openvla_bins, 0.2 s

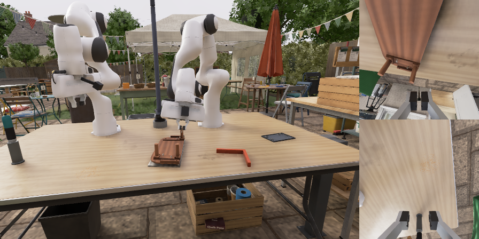R -398 -64 738, 3 97 25, -14 25 -96, 30. L 11 35 845, -8 98 -20, 98 11 15, 6. Camera 380, -3 -97 -25

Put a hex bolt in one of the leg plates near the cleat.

128 128 128 128 128 128 97 97 133 116 109 131 123 0
